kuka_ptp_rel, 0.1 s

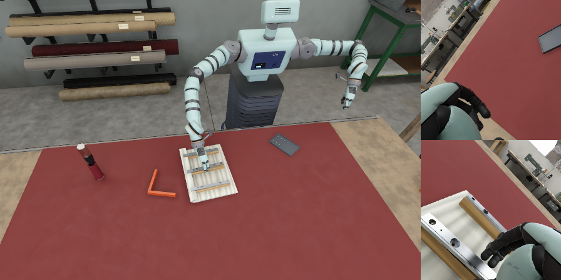R joints 82 69 -95 54 138 -31 -14, 677 -450 43, 6 7 -100, 99 13 6, 24, tips 12 21 104, 20 58 106, 6 58 105. L joints 18 92 1 122 101 -68 39, 469 342 172, 0 0 -100, -94 35 0, 18, tips 14 -18 90, 14 -61 91, 5 -36 62. Torso joints 174. Base. Camera 1328 -528 981, -66 10 -75, 14 99 1

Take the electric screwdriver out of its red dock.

R: PTP_REL {A1 0.98, A2 -0.24, A3 -1.44, A4 0.04, A5 -1.02, A6 -0.17, A7 1.67}
R: GRIP(24.2)
L: GRIP(18.1)
